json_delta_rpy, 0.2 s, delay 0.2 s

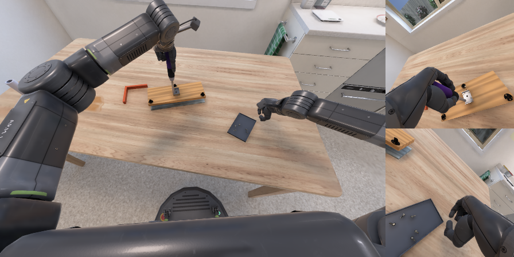R 471 -353 57, 0 0 -100, 99 -12 0, 1, tips 17 36 106, 18 59 108, 7 44 74, -10 40 66, -21 39 60. L 652 51 209, -2 -7 -100, -96 -28 3, 17, tips 16 -28 123, 23 -55 124, 6 -65 125, -10 -43 56, -22 -42 51. Base. Head -3 53. Camera 109 -7 555, 53 -3 -85, -6 -100 0

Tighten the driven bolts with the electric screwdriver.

{"left": {"position": {"x": 0.5, "y": 0.3, "z": 0.0}, "rotation": {"roll": -0.1, "pitch": 0.0, "yaw": 3.5}, "grip": 0.02}}
